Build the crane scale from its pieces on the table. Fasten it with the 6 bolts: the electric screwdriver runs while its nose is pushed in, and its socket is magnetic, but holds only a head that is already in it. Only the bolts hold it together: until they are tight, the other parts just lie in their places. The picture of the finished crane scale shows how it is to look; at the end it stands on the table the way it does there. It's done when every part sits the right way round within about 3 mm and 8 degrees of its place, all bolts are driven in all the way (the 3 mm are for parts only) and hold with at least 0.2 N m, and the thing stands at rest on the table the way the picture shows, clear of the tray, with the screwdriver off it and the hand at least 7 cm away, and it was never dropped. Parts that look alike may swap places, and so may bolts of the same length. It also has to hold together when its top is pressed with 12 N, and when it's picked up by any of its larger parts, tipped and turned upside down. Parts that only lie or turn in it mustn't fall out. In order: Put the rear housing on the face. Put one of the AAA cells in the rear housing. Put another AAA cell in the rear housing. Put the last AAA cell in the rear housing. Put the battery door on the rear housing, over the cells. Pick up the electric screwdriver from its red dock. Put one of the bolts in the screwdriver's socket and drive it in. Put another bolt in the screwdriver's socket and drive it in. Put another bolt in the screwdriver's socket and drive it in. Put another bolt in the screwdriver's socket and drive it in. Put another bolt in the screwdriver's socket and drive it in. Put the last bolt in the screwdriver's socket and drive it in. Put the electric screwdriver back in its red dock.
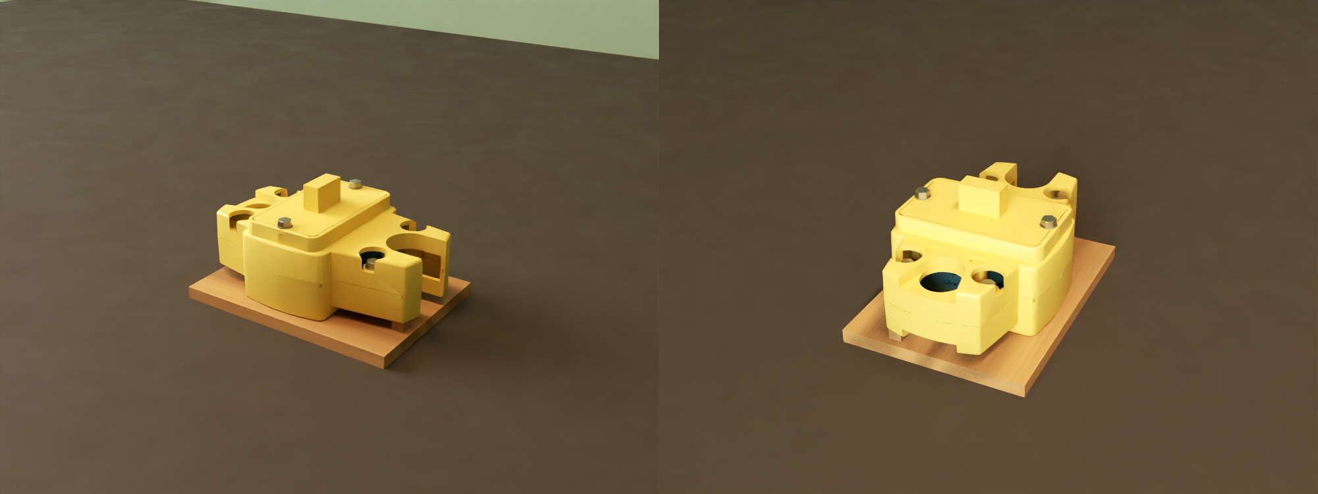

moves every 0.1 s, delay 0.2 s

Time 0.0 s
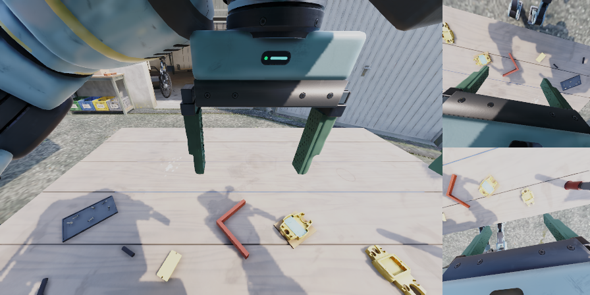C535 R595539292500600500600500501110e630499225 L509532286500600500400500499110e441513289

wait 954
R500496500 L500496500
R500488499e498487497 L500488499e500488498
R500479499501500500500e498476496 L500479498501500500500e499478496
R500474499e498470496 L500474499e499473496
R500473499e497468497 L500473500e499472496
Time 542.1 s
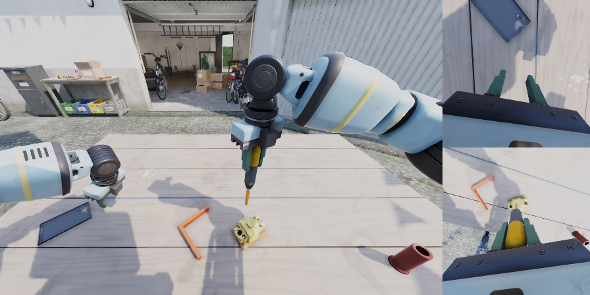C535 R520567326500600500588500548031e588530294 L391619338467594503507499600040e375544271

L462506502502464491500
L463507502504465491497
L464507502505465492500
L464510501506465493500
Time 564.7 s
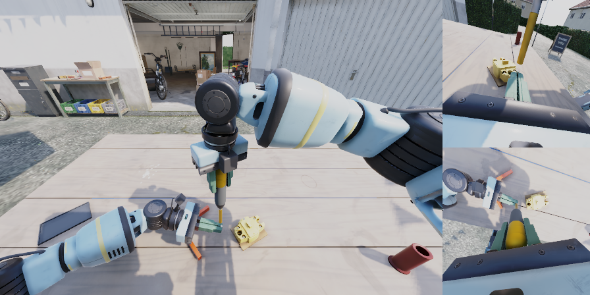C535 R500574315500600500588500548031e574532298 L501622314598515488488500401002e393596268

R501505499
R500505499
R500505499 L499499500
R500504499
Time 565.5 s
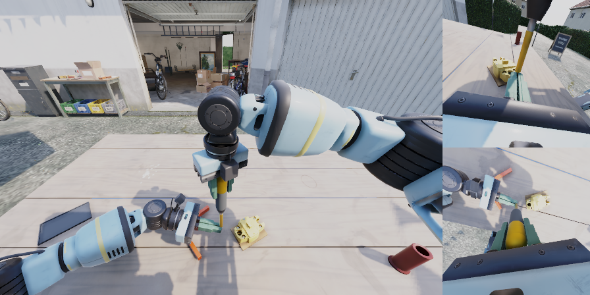C535 R500579314500600500588500548031e575535298 L500622314598516488488500401002e393596268

R500504500
R500504500
R500504500
R501505500
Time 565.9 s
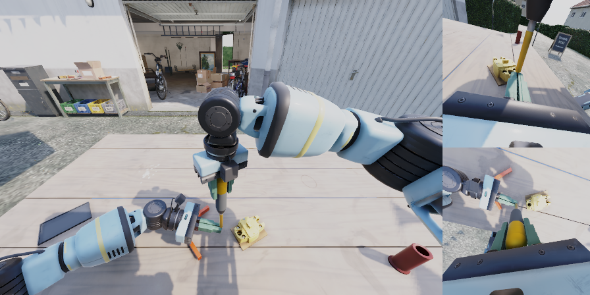C535 R500579314500600500588500548031e575535298 L500623314598516488488500401001e393596268

hold
R501504500
R500505500
hold
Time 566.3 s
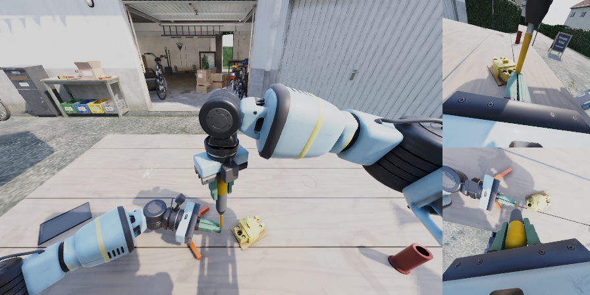C535 R500580314500600500587500549031e575536298 L500622314598516488488500401002e393596268

R500499500500500500500 L500499500500500500500
hold
hold
hold
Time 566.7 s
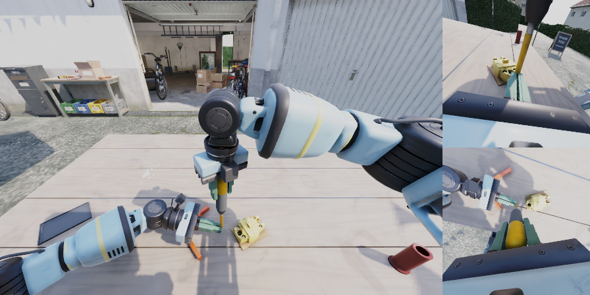C535 R500580314500600500587500549031e575535298 L500622314598517488488500401001e393596269

hold
hold
R500501499
hold
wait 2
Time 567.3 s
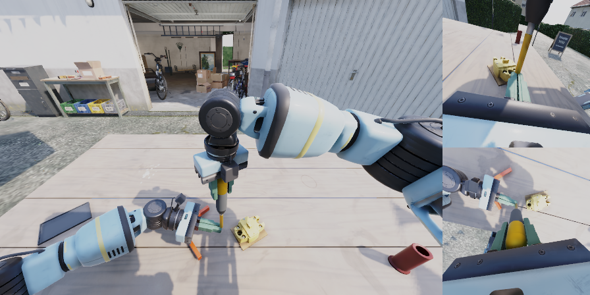C535 R500580314500600500587500548031e575535298 L500622314598517488488500401001e393596268

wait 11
L500499500500500499514
L500499500500500499513
hold
hold
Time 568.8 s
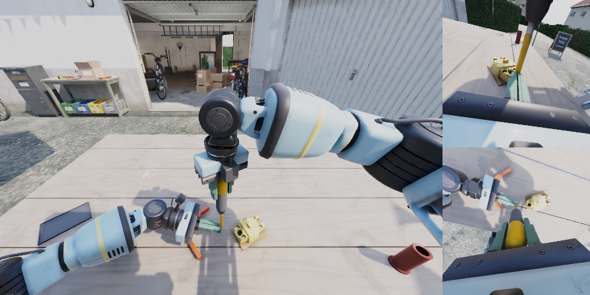C535 R500580314500600500587500548031e575536298 L500622314598516488488500401009e393596268

R500498500 L500501499500500500504
R500492500 L499502499
R500485500 L498501500500500501508
R501477500 L501500500
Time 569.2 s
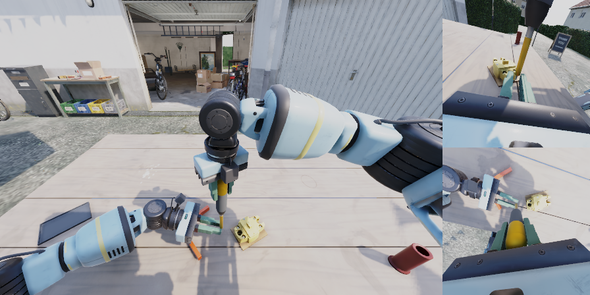C535 R500580314500600500587500548031e575535298 L500622314598516488488500401018e393596268

R505473500 L507499499500500502508
R515478499 L517499497500499504500
R525487499 L523498496501499505510
R531494499 L527497496501499506500
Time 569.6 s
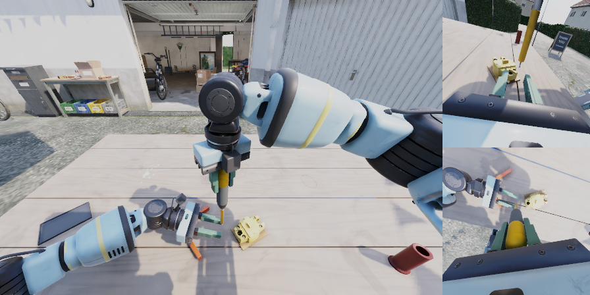C535 R502570314500600500587500549031e577531297 L502622314598518488488499401034e394595270

R532497499 L528497496501499506509
R532499499e530495490 L527498496501499506500
R531501498e530488487 L526498496501499506507e515485519
R529505498 L523499497501499505500
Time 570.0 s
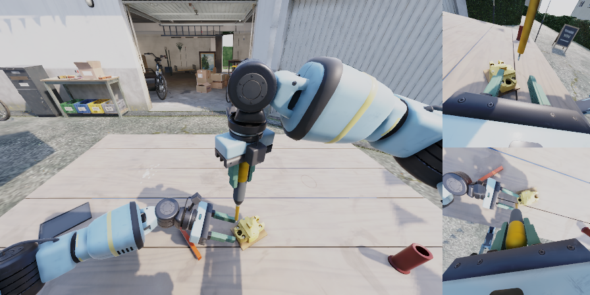C535 R515568314500600500587500549031e589531294 L514622312596527490489500401053e399591276

R524513498 L518505495500500505500
R512513500 L510501500
R504519500 L504508499
R500516500 L500509500
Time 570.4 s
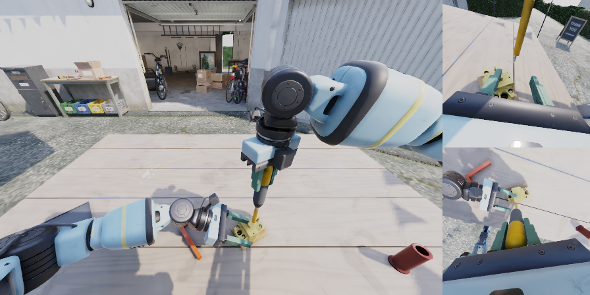C535 R526572313500600500587500548031e599532290 L523621311594534491490500401060e404587282

R499511500 L499507500
R500505500 L500505500
L500506500
L499506500
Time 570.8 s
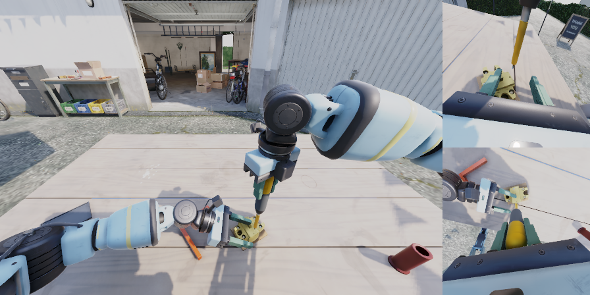C535 R527578313500600500587500548031e600535291 L524624311594533491490501401060e405589282

hold
L499506499
hold
hold
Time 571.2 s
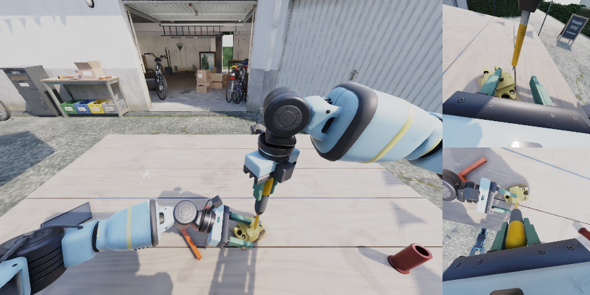C535 R527579313500600500587500548031e600535291 L524624311594533491490502400060e405590281

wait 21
R500503501e500498500
R501508501
R501511501
R501512501
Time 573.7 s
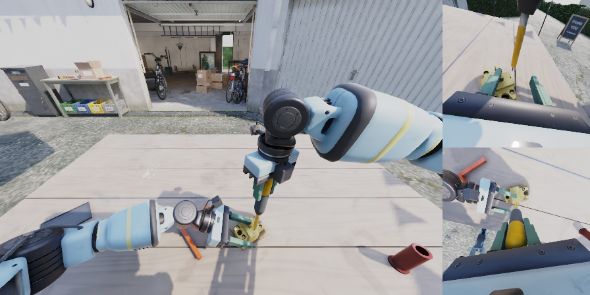C535 R527580314500600500587500548031e600535291 L524624311594532491490502400060e405590281

R501511500
R501507500
R501504501
R500503501
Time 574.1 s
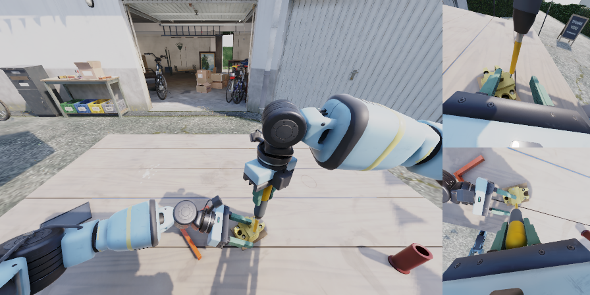C535 R527585314500600500587500549031e601538291 L524624311594533491490502400060e405590281

hold
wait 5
R500500500
R500502501
R500503502
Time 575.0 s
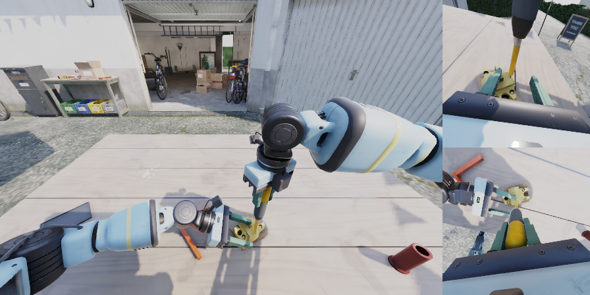C535 R527586314500600500587500548031e601538291 L524624311594533491490502401060e405590281

R500502503
R500501501
R500501497501500500500
hold
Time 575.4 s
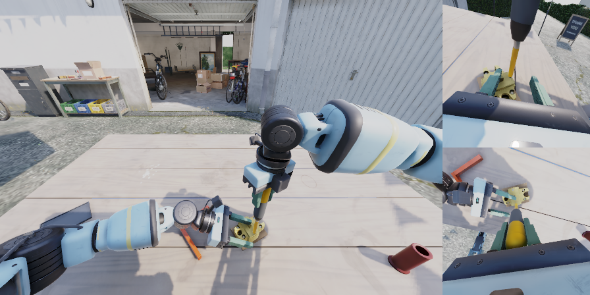C535 R527587314500600499587500548031e600539291 L524624311594533491490502400060e405590281

R499500501
R499500502
R502500500
hold
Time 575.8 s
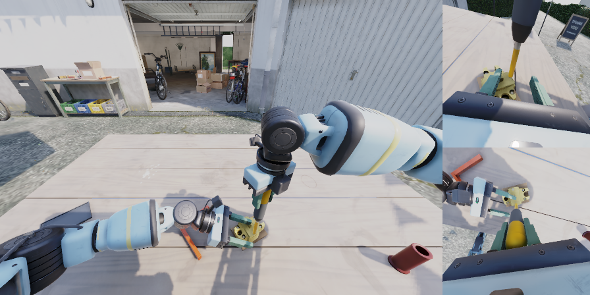C535 R527587314501600500587499548031e600539291 L524624311594533491490502400060e405590281

R500500499
R498501500
R500501502
R502501503
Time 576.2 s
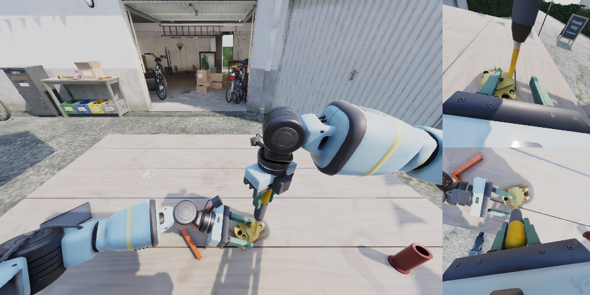C535 R527587313500600501587499548031e601539291 L524624311594533491490502401060e405590281

R502501501
R500502500
R499503500
hold
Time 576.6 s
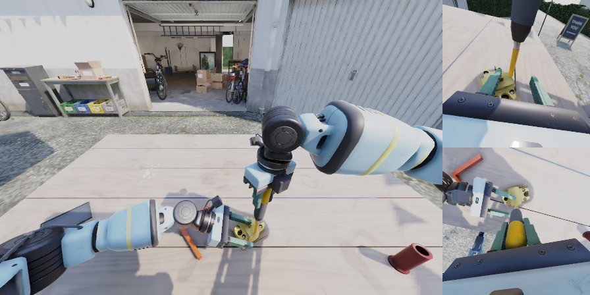C535 R527587314500600500587500548031e601539291 L524624311594533491490502401060e405590282

R500504501
hold
R500504501
hold
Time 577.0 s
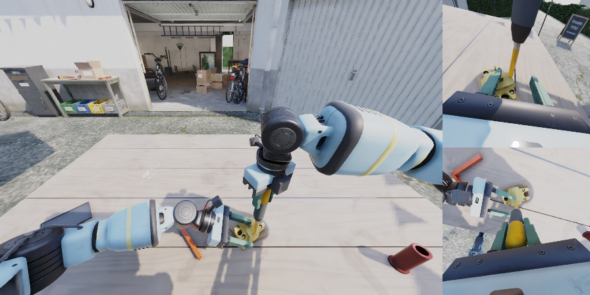C535 R527588314500600500587500548031e601539291 L524624311594533491490502401060e405590282

hold
hold
hold
hold
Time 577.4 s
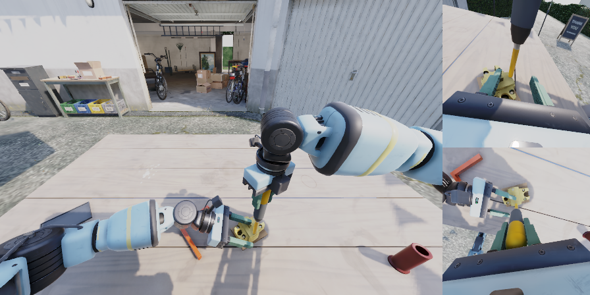C535 R527588314500600500587500548031e601539291 L524624311594533491490502400060e405590282

hold
R500504501
hold
hold
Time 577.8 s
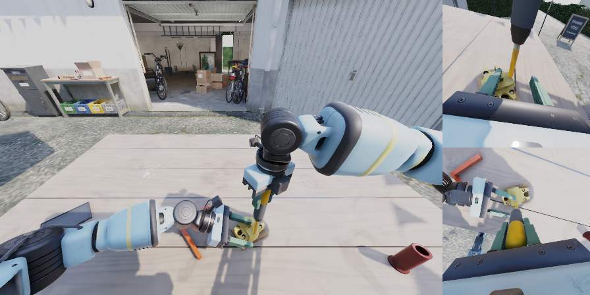C535 R527588314500600500587500549031e601540291 L524624311594533491490502400060e405590282

hold
hold
hold
hold
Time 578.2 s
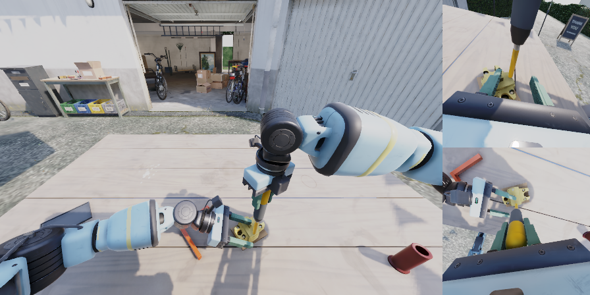C535 R527588314500600500587500549031e601540291 L524624311594533491490502400060e405590282

hold
hold
R500504501
R500505501
